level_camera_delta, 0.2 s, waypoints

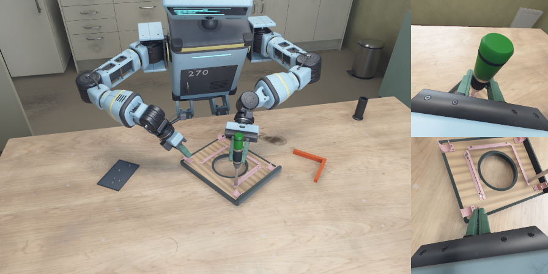R -79 805 960, 55 84 5, 55 -31 -77, 2. L 98 721 834, -21 56 -81, -97 0 25, 31. Base. Camera 876, -1 60 80, 100 1 0

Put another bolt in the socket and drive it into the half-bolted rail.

R541497502520526490499 L500499499501500500469 B500500500
